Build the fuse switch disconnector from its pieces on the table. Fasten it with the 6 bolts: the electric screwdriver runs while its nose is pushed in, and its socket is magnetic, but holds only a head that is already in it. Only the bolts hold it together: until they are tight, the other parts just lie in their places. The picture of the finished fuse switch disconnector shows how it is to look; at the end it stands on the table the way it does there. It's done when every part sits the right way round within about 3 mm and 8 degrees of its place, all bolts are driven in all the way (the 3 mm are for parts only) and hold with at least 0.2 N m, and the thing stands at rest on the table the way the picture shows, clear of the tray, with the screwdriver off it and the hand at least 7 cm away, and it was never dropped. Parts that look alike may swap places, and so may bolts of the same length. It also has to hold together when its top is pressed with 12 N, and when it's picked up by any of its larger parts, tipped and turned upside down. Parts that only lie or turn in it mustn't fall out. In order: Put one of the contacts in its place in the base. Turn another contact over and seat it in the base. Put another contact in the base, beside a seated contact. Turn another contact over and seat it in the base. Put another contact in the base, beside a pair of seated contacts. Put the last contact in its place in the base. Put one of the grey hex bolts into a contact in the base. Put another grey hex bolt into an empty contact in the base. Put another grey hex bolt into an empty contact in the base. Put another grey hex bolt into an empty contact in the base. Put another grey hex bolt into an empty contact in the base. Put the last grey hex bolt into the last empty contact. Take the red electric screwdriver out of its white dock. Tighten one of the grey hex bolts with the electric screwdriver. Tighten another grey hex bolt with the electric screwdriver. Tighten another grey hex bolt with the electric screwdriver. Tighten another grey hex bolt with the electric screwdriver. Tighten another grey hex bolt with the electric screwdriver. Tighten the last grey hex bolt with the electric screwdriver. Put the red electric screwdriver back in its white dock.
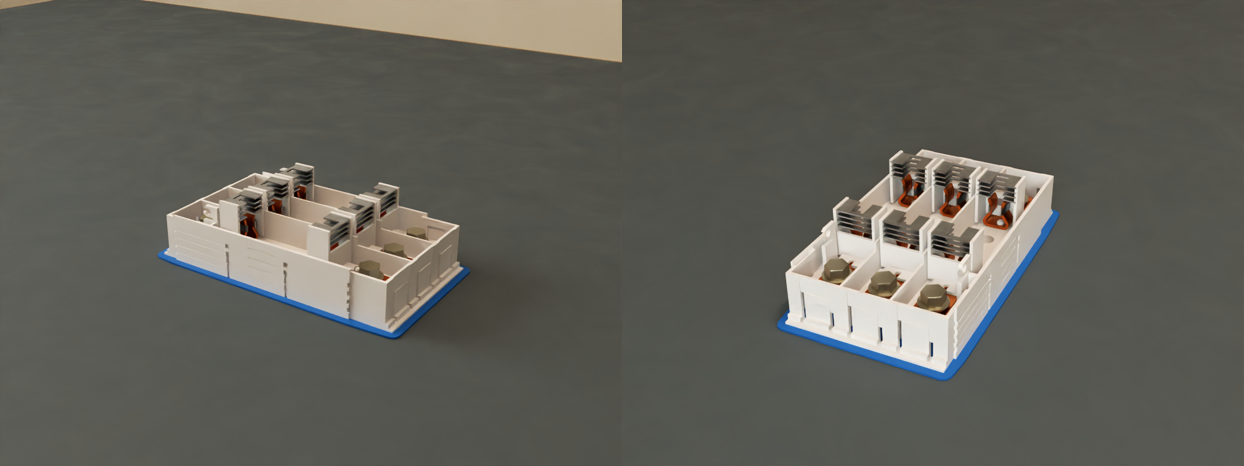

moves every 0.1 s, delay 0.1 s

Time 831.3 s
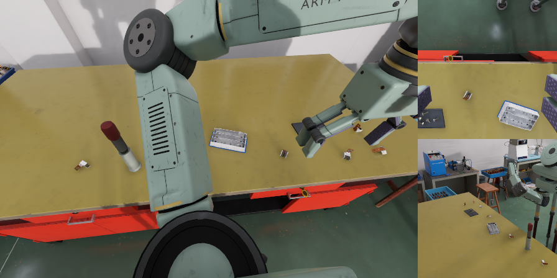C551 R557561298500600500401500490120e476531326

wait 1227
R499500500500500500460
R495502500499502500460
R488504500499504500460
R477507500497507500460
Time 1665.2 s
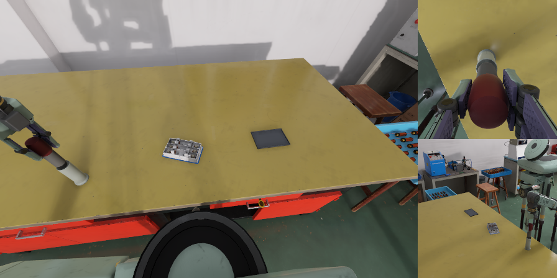C551 R379594321499600501521499598041e404572243

hold
hold
hold
R500497500
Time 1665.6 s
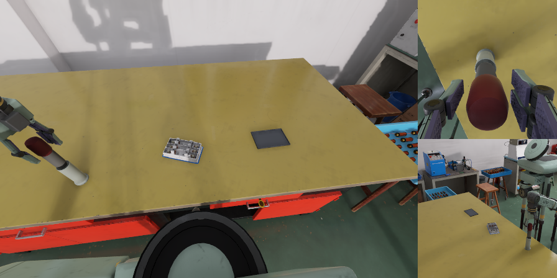C551 R378594321499600502520499598057e404572243

R500490500e501485497
R501481500e503471496
R501471499e505459495
R501466500e508456498
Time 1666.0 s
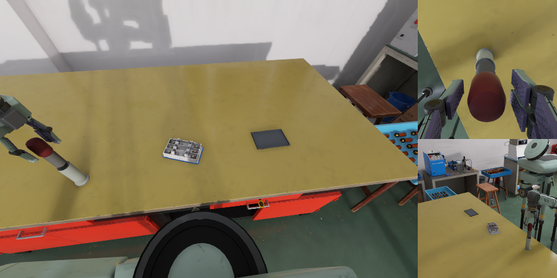C551 R379589321499600501520499598057e405562241

R500462500e510452499
R499466500e512457500
R499473500e511465500
R500482500e509476501
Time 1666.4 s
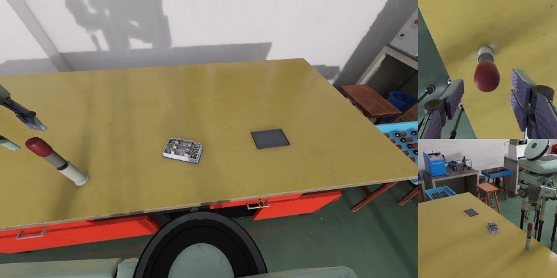C551 R378575321499600501520499598057e409545241

R500490500
hold
hold
hold
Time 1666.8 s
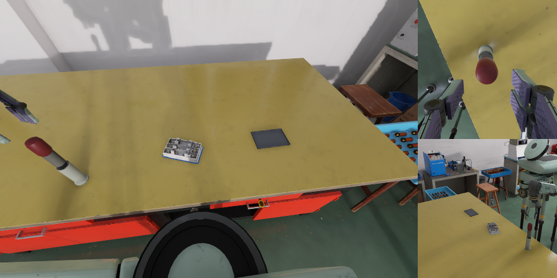C551 R378571321499600501520499598057e411542242

hold
hold
hold
hold
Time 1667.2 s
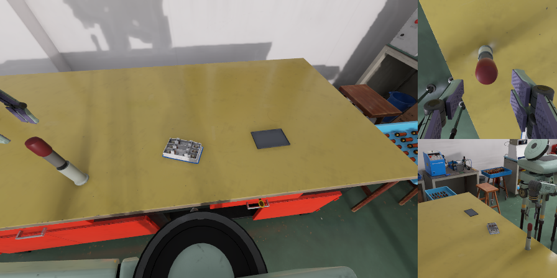C551 R378571321499600502520499598057e411542242

hold
hold
hold
hold
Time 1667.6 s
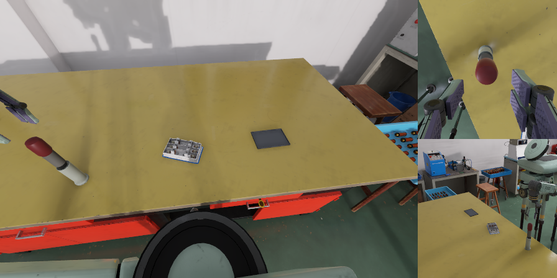C551 R378571321499600502520499598057e411542242

done
